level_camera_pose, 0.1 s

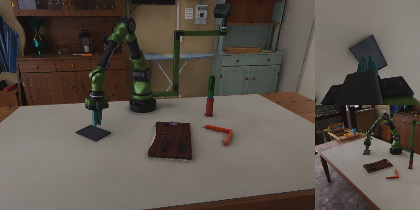R -292 445 916, -9 99 -10, -79 -13 -60, 10. Camera 507, 0 36 93, 100 0 0
R427611479491599490421487440010

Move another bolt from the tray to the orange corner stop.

R422613485491599490431486429010
